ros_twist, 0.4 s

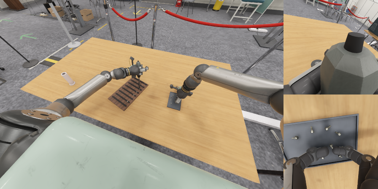R 590 -89 5, 9 12 -99, 100 -3 9, 5, tips 0 -12 129, 23 103 129, 0 10 130, -23 103 129. L 692 195 149, 75 -64 -16, -57 -75 33, 0, tips 0 -3 137, 23 33 50, 0 16 76, -23 33 49. Base. Head 20 55. Camera 123 26 636, 54 20 -82, 35 -94 0

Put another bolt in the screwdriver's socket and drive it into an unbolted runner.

right_twist: {linear: {x: 0.000, y: 0.000, z: 0.000}, angular: {x: 0.00, y: 0.00, z: 0.00}}
right_gripper: {position: 0.005}
right_thumb: {thumb_x: 0.000, thumb_y: 0.000, thumb_z: 0.000}
right_index: {index_x: 0.000, index_y: 0.000, index_z: 0.000}
right_middle: {middle_x: 0.000, middle_y: 0.000, middle_z: 0.000}
right_ring: {ring_x: 0.000, ring_y: 0.000, ring_z: 0.000}
left_twist: {linear: {x: -0.022, y: -0.010, z: 0.015}, angular: {x: 0.08, y: -0.18, z: -0.02}}
left_gripper: {position: 0.000}
left_thumb: {thumb_x: 0.000, thumb_y: 0.000, thumb_z: 0.000}
left_index: {index_x: 0.000, index_y: 0.000, index_z: 0.000}
left_middle: {middle_x: 0.000, middle_y: 0.000, middle_z: 0.000}
left_ring: {ring_x: 0.000, ring_y: 0.000, ring_z: 0.000}
cmd_vel: {linear: {x: 0.000, y: 0.000}, angular: {z: 0.000}}
head: {pan: 0.00, tilt: 0.00}
